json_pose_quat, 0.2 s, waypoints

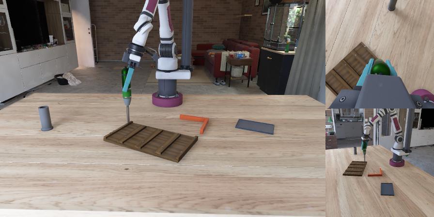R 332 -166 174, 8 -33 -94, -97 -24 0, 35. Camera 1231 17 410, -94 -3 -34, -3 100 0
{"arm": {"position": [0.332, -0.166, 0.174], "rotation": [0.107, 0.777, -0.606, 0.133], "gripper": 0.035}}

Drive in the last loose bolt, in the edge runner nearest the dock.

{"arm": {"position": [0.332, -0.167, 0.172], "rotation": [0.104, 0.777, -0.607, 0.134], "gripper": 0.026}}
